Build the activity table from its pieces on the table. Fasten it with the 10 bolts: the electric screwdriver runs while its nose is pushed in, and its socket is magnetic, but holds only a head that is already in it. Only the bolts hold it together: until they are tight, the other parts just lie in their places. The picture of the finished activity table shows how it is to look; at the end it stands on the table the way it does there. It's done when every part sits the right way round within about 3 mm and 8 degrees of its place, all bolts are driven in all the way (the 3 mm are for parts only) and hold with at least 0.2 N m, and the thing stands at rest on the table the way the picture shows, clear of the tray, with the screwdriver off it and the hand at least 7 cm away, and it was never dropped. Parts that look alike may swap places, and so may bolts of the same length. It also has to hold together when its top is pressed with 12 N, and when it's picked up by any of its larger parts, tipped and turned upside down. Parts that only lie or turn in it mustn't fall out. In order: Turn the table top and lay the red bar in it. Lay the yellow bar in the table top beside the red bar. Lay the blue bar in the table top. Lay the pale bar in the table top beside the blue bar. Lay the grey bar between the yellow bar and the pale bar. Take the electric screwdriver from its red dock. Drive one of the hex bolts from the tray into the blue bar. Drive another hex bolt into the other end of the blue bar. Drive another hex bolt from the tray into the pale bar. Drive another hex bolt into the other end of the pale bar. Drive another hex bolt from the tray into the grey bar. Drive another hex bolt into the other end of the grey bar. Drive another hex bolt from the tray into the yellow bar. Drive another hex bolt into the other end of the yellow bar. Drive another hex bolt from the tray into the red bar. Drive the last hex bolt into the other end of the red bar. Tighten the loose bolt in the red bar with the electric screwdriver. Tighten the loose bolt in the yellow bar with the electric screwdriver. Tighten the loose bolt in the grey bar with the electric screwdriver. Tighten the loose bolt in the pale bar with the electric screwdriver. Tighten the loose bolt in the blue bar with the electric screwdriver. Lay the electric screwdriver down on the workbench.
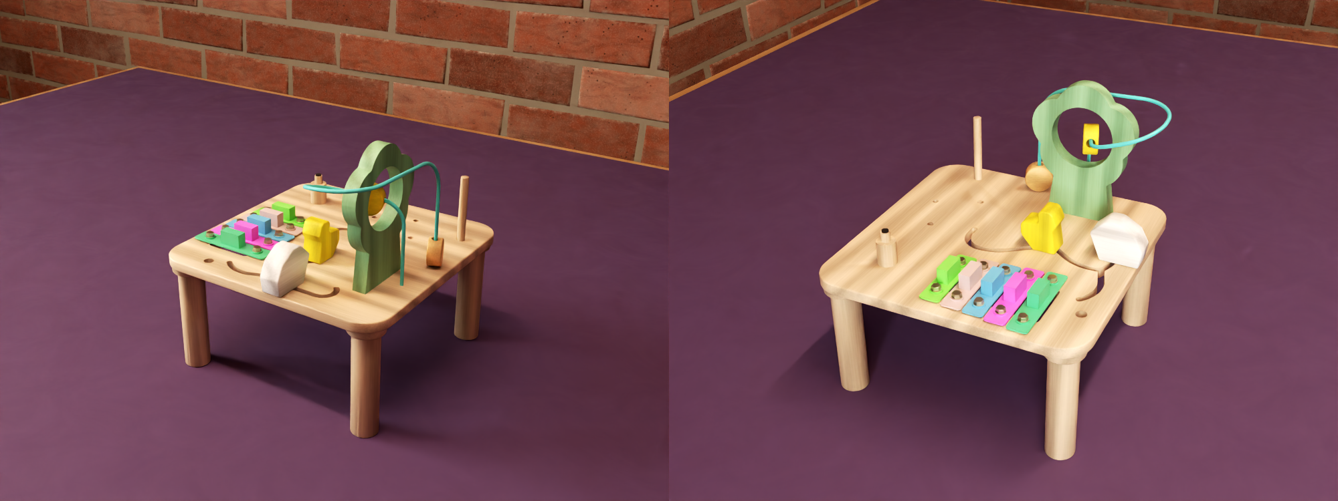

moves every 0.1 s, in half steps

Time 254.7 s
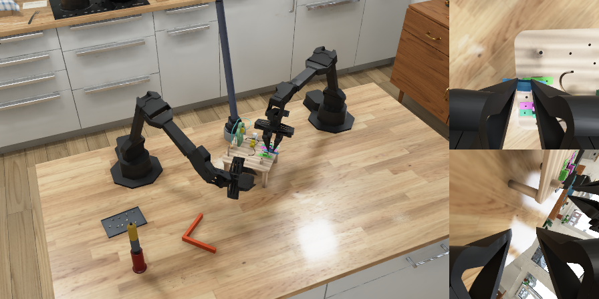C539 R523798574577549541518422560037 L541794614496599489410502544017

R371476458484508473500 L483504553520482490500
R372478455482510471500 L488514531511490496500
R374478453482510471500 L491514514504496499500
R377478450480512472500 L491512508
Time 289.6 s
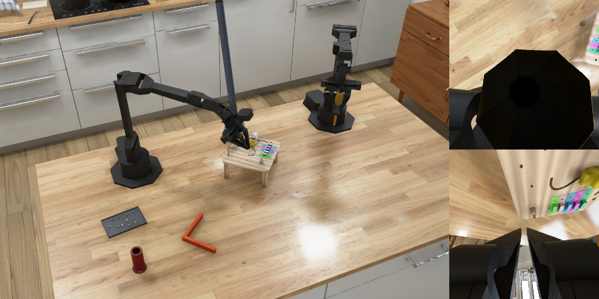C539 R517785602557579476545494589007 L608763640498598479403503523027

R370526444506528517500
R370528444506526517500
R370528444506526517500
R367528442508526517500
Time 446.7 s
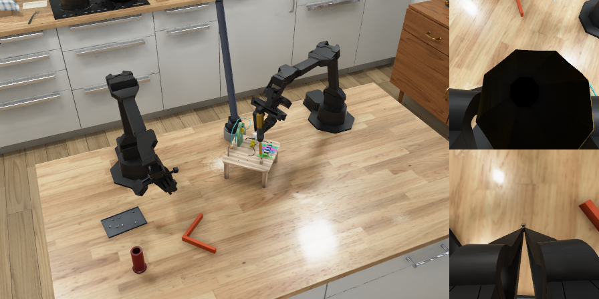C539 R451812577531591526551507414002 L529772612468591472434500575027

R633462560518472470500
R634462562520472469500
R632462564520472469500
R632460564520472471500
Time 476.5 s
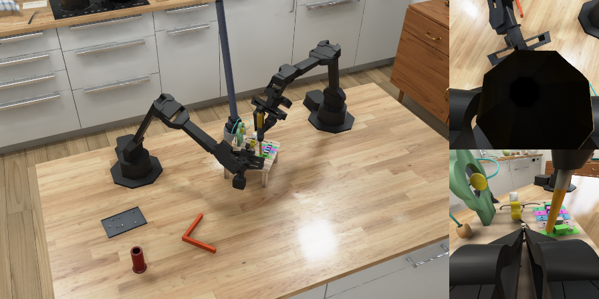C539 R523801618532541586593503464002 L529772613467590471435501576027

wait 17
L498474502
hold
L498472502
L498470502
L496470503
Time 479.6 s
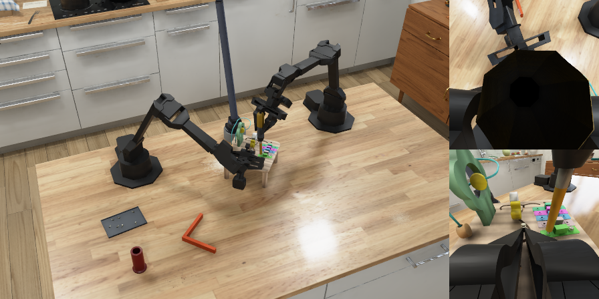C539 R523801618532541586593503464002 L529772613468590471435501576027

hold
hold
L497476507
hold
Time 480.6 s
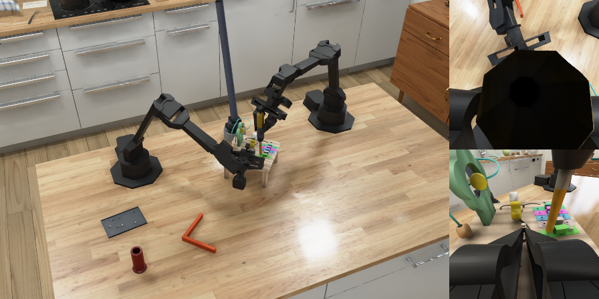C539 R523801618532541586593503464002 L529772613467590471435501576027

hold
hold
hold
hold
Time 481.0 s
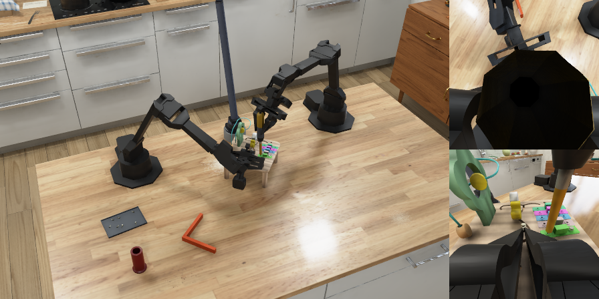C539 R523801618532541586593503464002 L529772613467590471435501576027

hold
hold
hold
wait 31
L499474504
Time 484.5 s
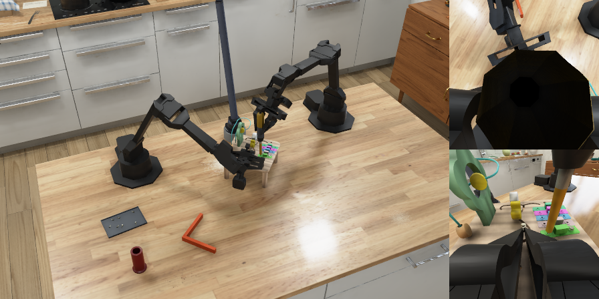C539 R523801618531541586593503464002 L529772613467590471435501576027

L499472504
L496470503
hold
hold
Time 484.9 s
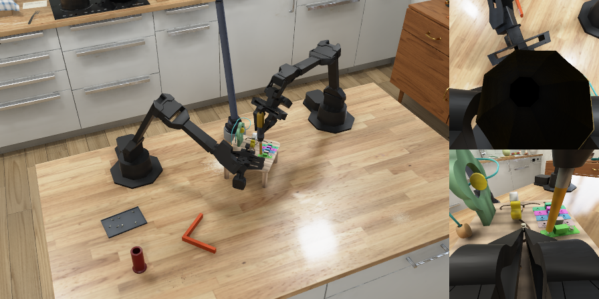C539 R523801618531541586593503464002 L529772613468590471435501576027

L496470503
L497470505
hold
L501472504
L503472504
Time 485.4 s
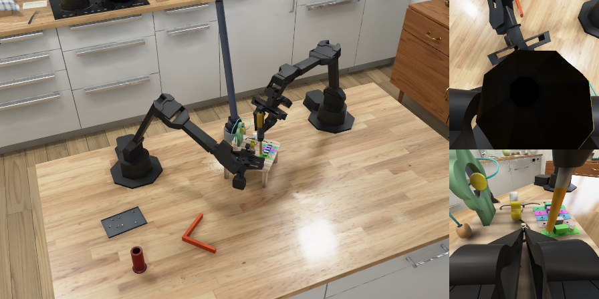C539 R523801618531541586593503464002 L529772613468590471435501576027

L503474504
L503476504
hold
hold
hold
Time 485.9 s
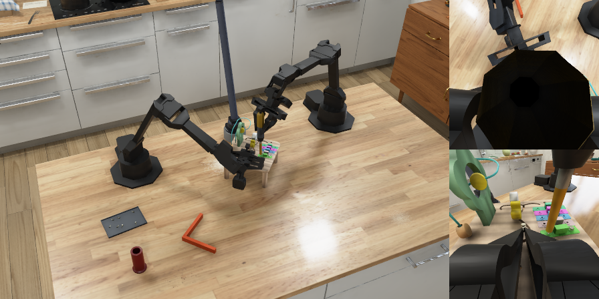C539 R523801618531541586593503464002 L529772613467590471435501576027

hold
hold
hold
hold
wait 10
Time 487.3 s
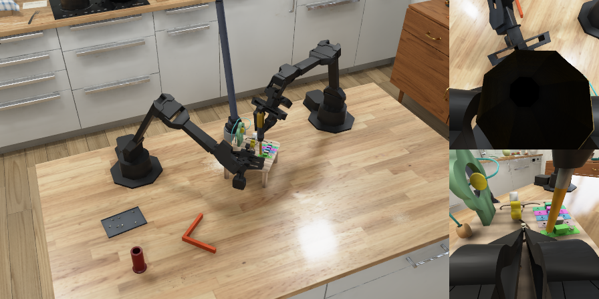C539 R523801618531541586593503464002 L529772613467590471435501576027

hold
hold
hold
hold
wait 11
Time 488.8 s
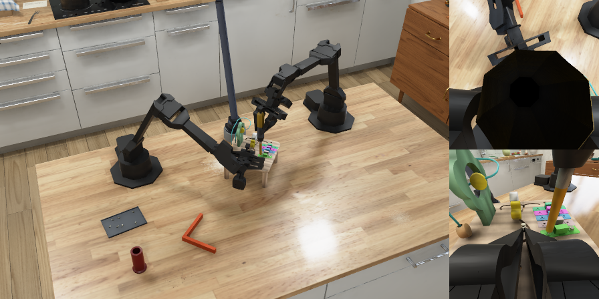C539 R523801618531541586593503464002 L529772613467590471435501576027

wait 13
L502476502
hold
L500474502
L499474504
L497472507
L497470507
hold
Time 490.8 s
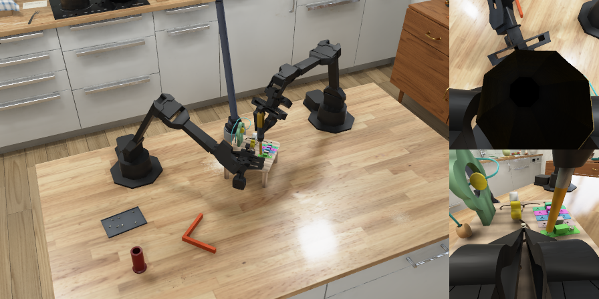C539 R523801618531541586593503464002 L530772613467590471435501576027

hold
L497472507
L497474507
L497476507
L497478505
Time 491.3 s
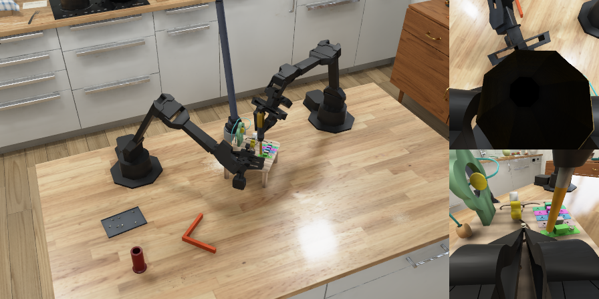C539 R523801618531541586593503464002 L530772613467590471435501576027

hold
hold
hold
hold
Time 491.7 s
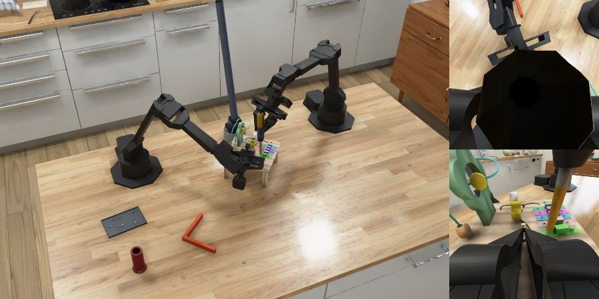C539 R523801618531541586593503464002 L529772613467590471435501576027

hold
hold
hold
hold
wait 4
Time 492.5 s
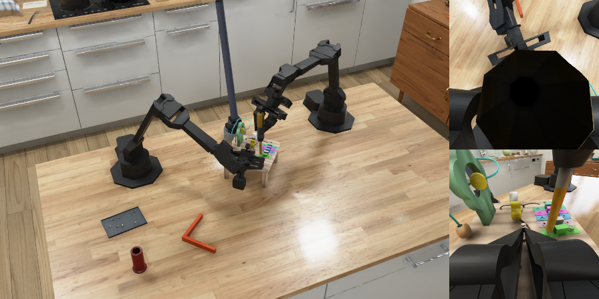C539 R523801618531541586593503464002 L529772613467590471435501576027

hold
hold
hold
hold
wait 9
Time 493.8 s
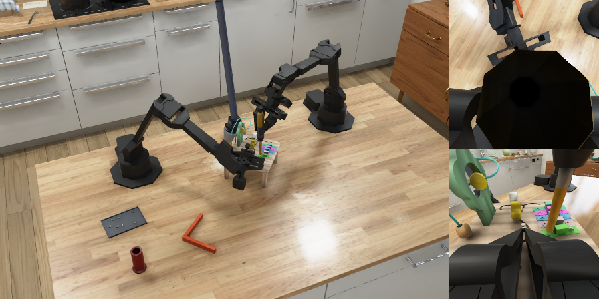C539 R523801618531541586593503464002 L529772613467590471435501576027

hold
hold
hold
hold
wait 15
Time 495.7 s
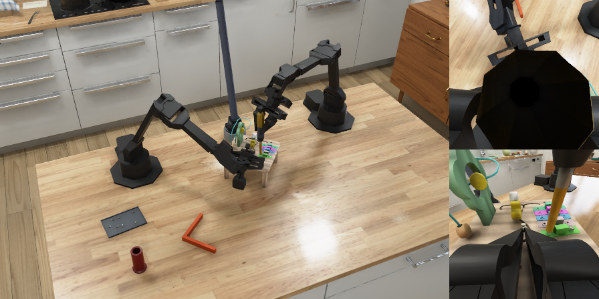C539 R523801618531541586593503465002 L529772613467590471435501576027

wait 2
L497476505
L497474505
L499474504
L499472506
L497472505
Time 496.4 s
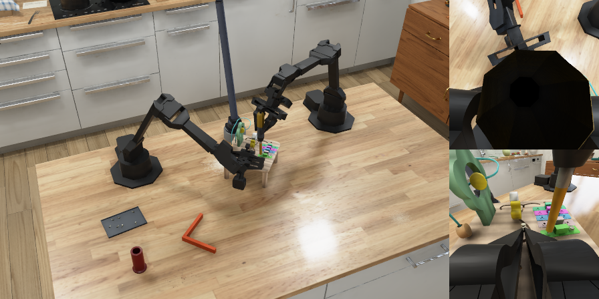C539 R523801618531541586593503465002 L529772613467590471435501576027

hold
hold
L495472503
hold
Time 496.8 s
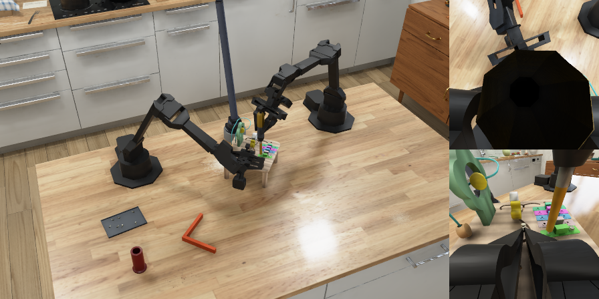C539 R523801618531541586593503465002 L530772613467590471435501576027

L495474503
L496476499
L495478497
L498478498
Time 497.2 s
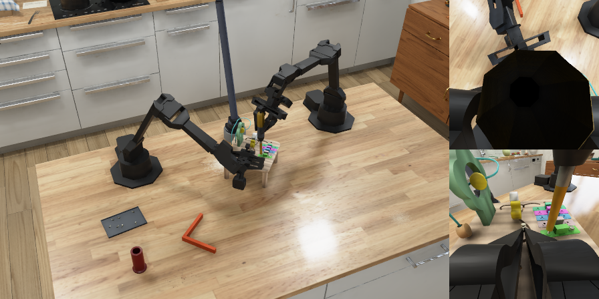C539 R523801618531541586593503465002 L530772613467590471435501576027

L500478502
hold
hold
hold
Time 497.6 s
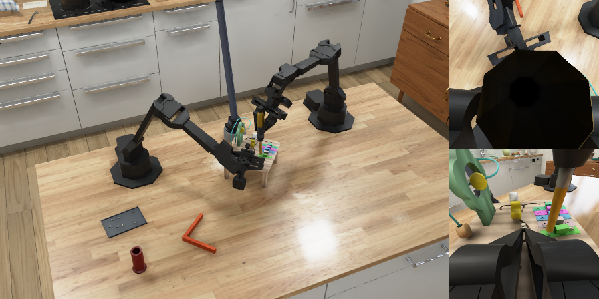C539 R523801618531541586593503465002 L529772613467590471435501576027

hold
hold
hold
hold
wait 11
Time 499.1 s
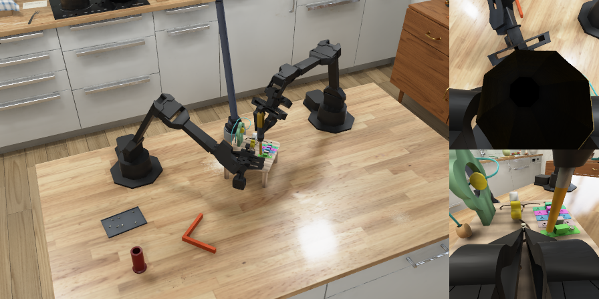C539 R523801618531541586593503465002 L529772613467590471435501576027

hold
hold
hold
hold
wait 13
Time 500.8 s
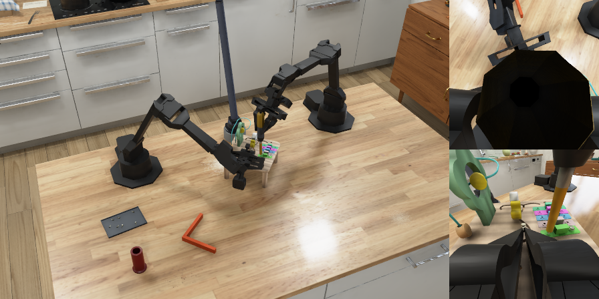C539 R523801618531541586593503465002 L530772613467590471435501576027

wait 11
L500478502
L500476502
hold
L498474502
L496474503
hold
L495474503
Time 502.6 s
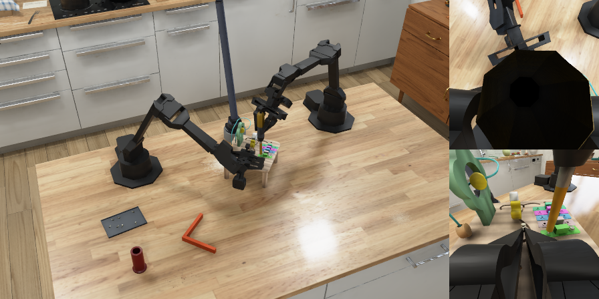C539 R523801618531541586593503465002 L530772613467590471435501576027

L495476503
L494480501
L492482500
hold
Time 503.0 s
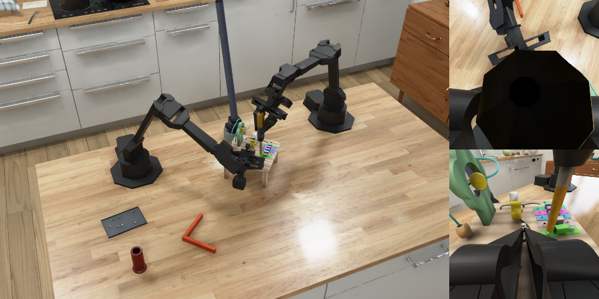C539 R523801618531541586593503465002 L530772613467590471435501576027

L491482498
hold
hold
hold
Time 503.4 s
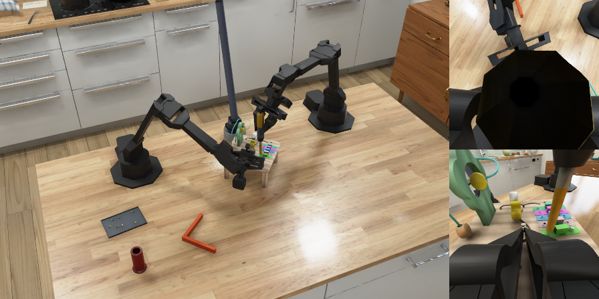C539 R523801618531541586593503465002 L529772613467590471435501576027

hold
hold
hold
hold
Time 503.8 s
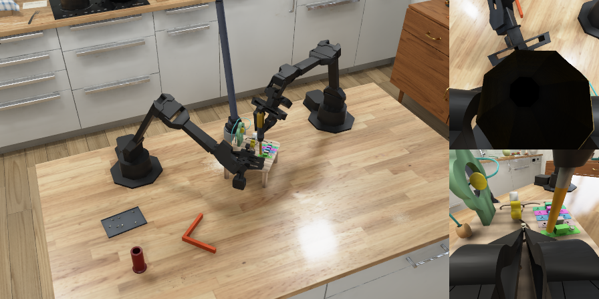C539 R523801618531541586593503465002 L529772613467590471435501576027

hold
hold
hold
hold
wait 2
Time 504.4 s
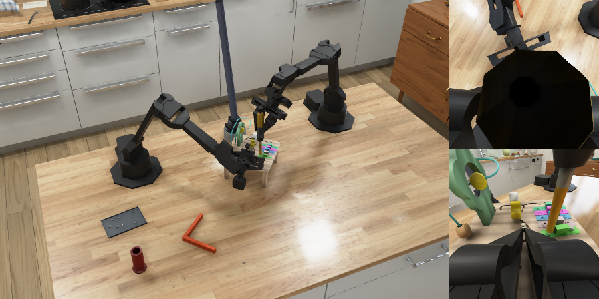C539 R523801618531541586593503465002 L529772613467590471435501576027

hold
hold
hold
hold
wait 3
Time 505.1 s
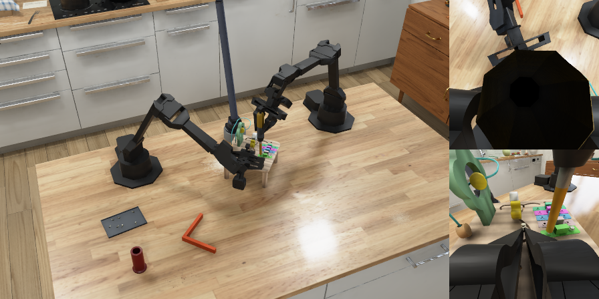C539 R523801618531541586593503465002 L529772613467590471435501576027

hold
hold
hold
hold
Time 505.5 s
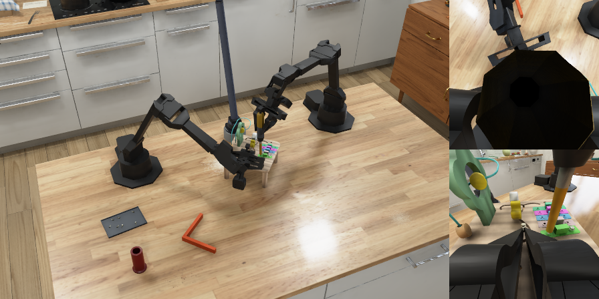C539 R523801618531541586593503465002 L529772613467590471435501576027

hold
hold
hold
hold
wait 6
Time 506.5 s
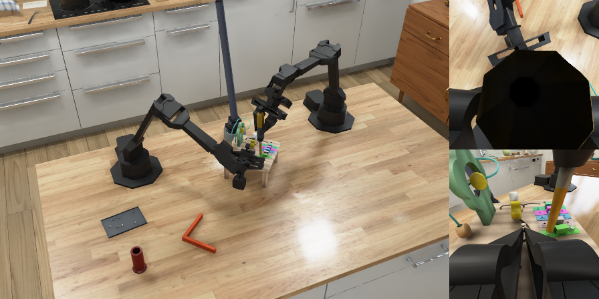C539 R523801618531541586593503465002 L529772613467590471435501576027

hold
hold
hold
hold
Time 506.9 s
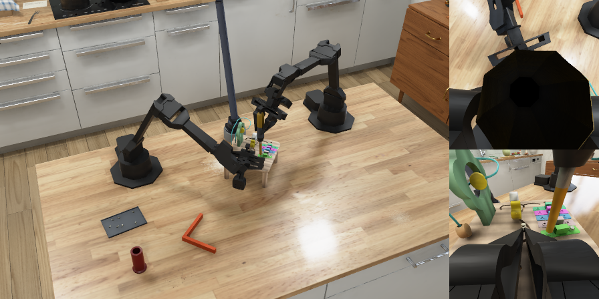C539 R523801618531541586593503465002 L529772613467590471435501576027

hold
hold
hold
hold
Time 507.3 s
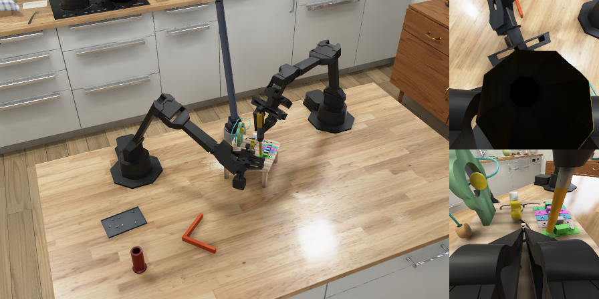C539 R523801618531541586593503465002 L529772613467590471435501576027

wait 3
L494482501
hold
L494478499
L493472497
L493470497
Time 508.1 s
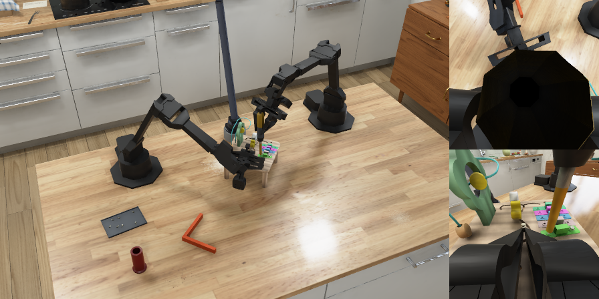C539 R523801618531541586593503465002 L529772613467590471435501576027

L493468497
L494466499
hold
L494464501
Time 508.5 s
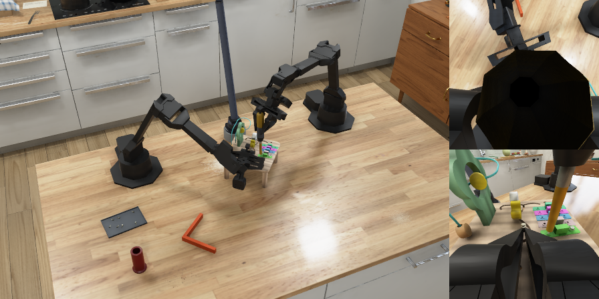C539 R523801618531541586593503465002 L529772613468590472435501576027

hold
hold
L494466499
hold
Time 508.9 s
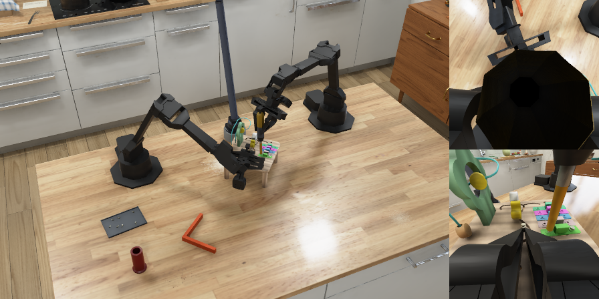C539 R523801618531541586593503465002 L529772613468591472435500576027

hold
hold
hold
hold
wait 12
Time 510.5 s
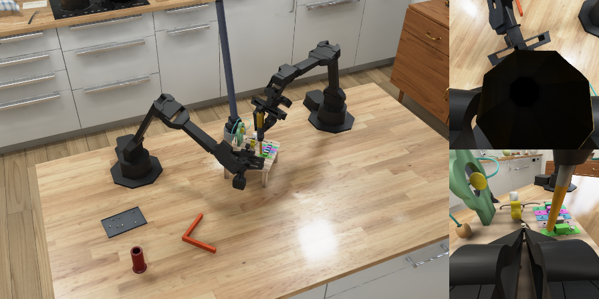C539 R523801618531541586593503465002 L529772613468591472435500576027

hold
hold
hold
hold
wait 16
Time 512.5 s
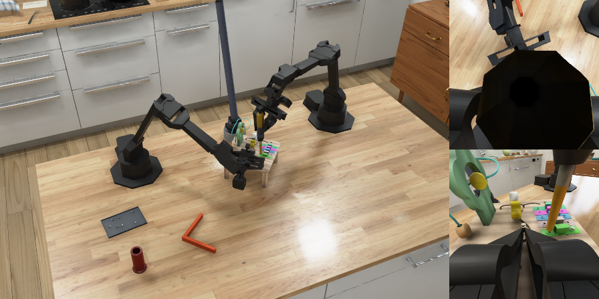C539 R523801618531541586593503465002 L529772613468591472435500576027

hold
hold
hold
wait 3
L494464499
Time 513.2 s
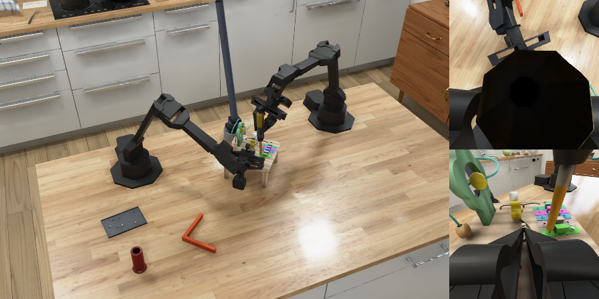C539 R523801618531541586593503465002 L529772613468591472435500576027

L496462499
L496460501
L496460501
L496458503
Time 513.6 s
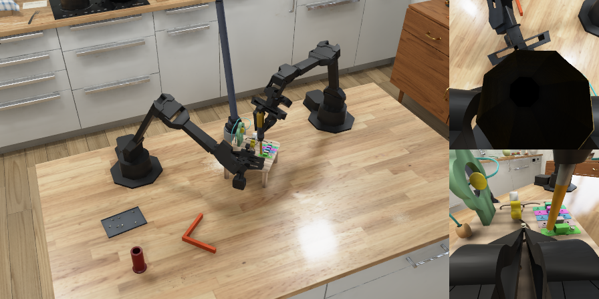C539 R523801618531541586593503465002 L529772613469591473435500576027

L496456503
hold
hold
L498458502
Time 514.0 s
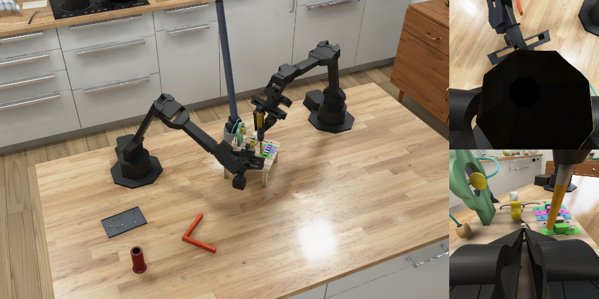C539 R523801618531541586593503465002 L530772613469591473435500576027

L501460504
hold
L501462504
hold
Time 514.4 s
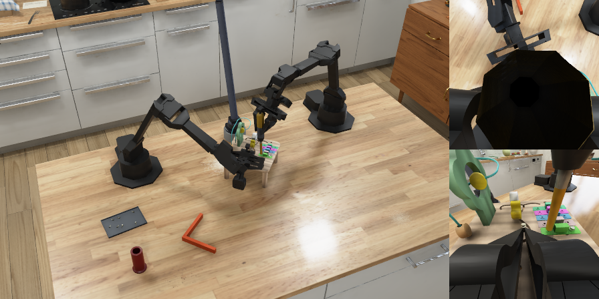C539 R523801618531541586593503465002 L529772613469591473435500576027

L498458502
hold
hold
hold
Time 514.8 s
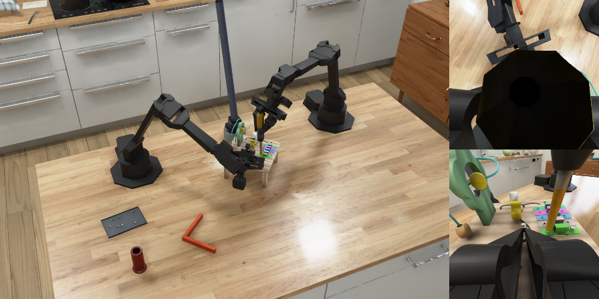C539 R523801618531541586593503465002 L529772613469591473435500576027

hold
hold
hold
hold
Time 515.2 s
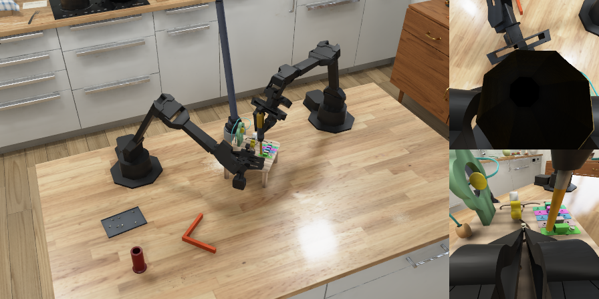C539 R523801618531541586593503465002 L529772613469591473435500576027

hold
hold
hold
hold
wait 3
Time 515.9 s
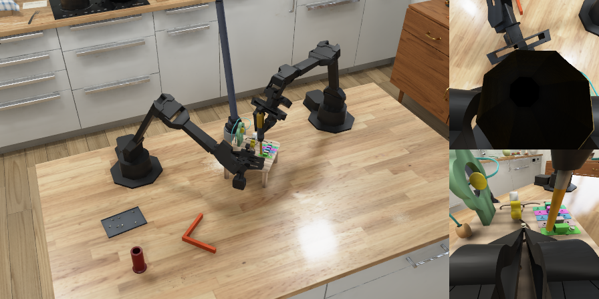C539 R523801618531541586593503465002 L529772613469591473435500576027

hold
hold
hold
hold
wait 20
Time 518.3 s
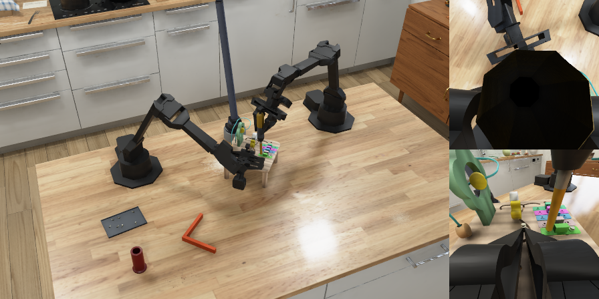C539 R523801618531541586593503465002 L529772613469591473435500576027

hold
hold
hold
hold
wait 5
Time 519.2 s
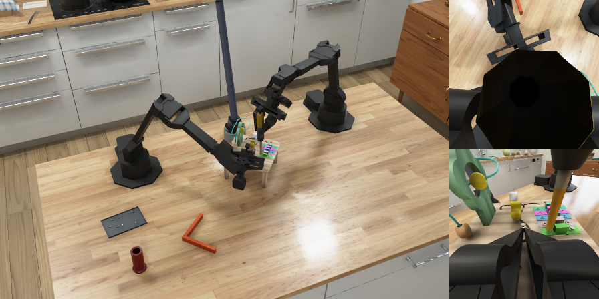C539 R523801618531541586593503465002 L529772613469591473435500576027

hold
hold
hold
hold
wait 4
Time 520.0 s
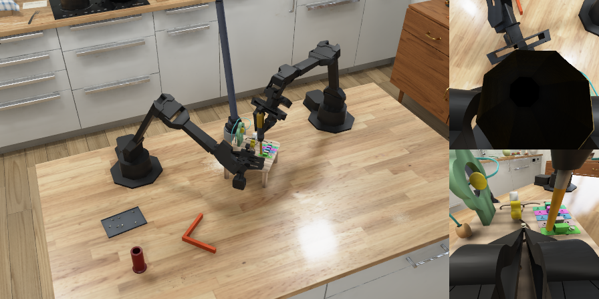C539 R523801618531541586593503465002 L529772613469591473435500576027

hold
hold
hold
hold
